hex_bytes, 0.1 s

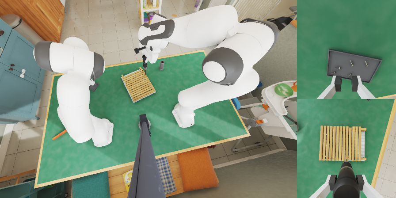R -29 601 572, -36 91 -19, -48 0 88, 36. L -578 818 468, 3 100 -2, -97 4 23, 19. Camera 887, 0 93 36, 100 0 0

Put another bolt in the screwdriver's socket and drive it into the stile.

8078038038008007FFFFF81C8288617ED7F27E9C43
